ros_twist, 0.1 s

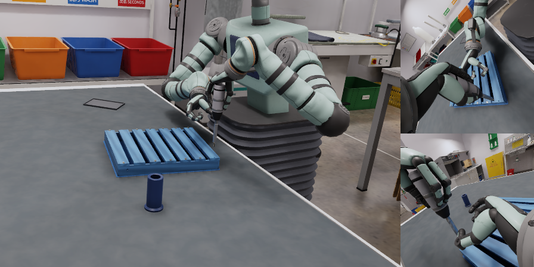R 386 235 147, -16 90 -41, 98 17 0, 28, tips 12 11 91, 13 68 91, 5 37 62. L 374 276 208, -1 -1 -100, -35 94 -1, 24, tips 13 -19 104, 20 -53 105, 6 -58 105. Base. Camera 1020 1330 567, -46 -82 -35, -88 46 9

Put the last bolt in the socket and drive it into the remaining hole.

right_twist: {linear: {x: -0.006, y: -0.003, z: 0.001}, angular: {x: 0.00, y: 0.00, z: 0.00}}
right_gripper: {position: 0.028}
right_thumb: {thumb_x: 0.000, thumb_y: 0.000, thumb_z: 0.000}
right_index: {index_x: 0.000, index_y: 0.000, index_z: 0.000}
right_middle: {middle_x: 0.000, middle_y: 0.000, middle_z: 0.000}
left_twist: {linear: {x: -0.003, y: -0.001, z: -0.023}, angular: {x: 0.00, y: 0.00, z: 0.00}}
left_gripper: {position: 0.009}
left_thumb: {thumb_x: 0.000, thumb_y: 0.000, thumb_z: 0.000}
left_index: {index_x: 0.000, index_y: 0.000, index_z: 0.000}
left_middle: {middle_x: 0.000, middle_y: 0.000, middle_z: 0.000}
cmd_vel: {linear: {x: 0.000, y: 0.000}, angular: {z: 0.00}}
